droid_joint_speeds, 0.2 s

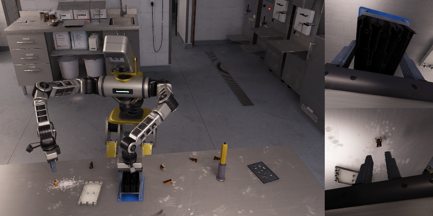R joints 109 36 -126 73 -67 72 83, 544 -269 876, 0 1 -100, -82 -57 -1, 26. L joints 103 13 -127 63 -62 68 46, 557 116 838, 0 0 -100, 11 -99 0, 83. Torso joints 338. Base. Camera 1653 369 1864, -87 -8 -49, -9 100 0

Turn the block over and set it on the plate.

[0.00, 0.00, 0.00, 0.00, 0.00, 0.00, 0.00, 0.77, 0.00, 0.00, 0.01, -0.01, 0.00, 0.01, -0.01, 0.34, -0.001, 0.000, 0.000, 0.00]
